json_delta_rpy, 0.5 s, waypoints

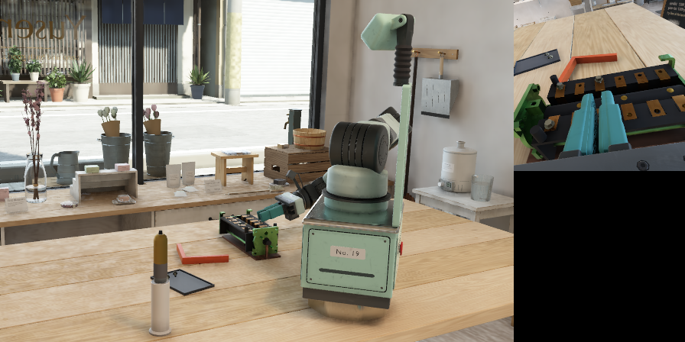R 314 -381 95, 72 63 -28, 66 -75 0, 8. Camera -153 1513 623, 25 -95 -20, -97 -26 3

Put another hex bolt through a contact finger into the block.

{"arm": {"position": {"x": -1.9, "y": -0.4, "z": 6.0}, "rotation": {"roll": -0.1, "pitch": 0.1, "yaw": 0.0}, "grip": 0.26}}
